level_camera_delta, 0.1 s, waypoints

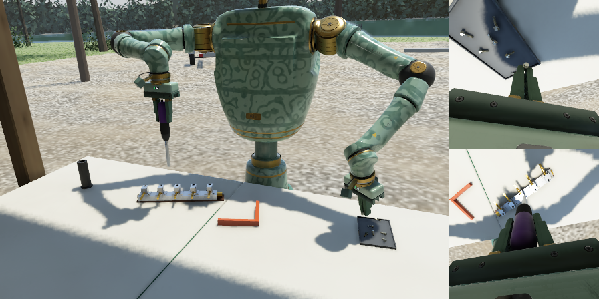R -216 302 1118, -1 100 -1, -90 0 43, 32. L 415 570 929, 24 96 18, -44 -6 89, 3. Base. Camera 618, -1 35 94, 100 4 0

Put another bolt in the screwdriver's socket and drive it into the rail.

R499500500500500501468 L476492499504504508497 B500500500
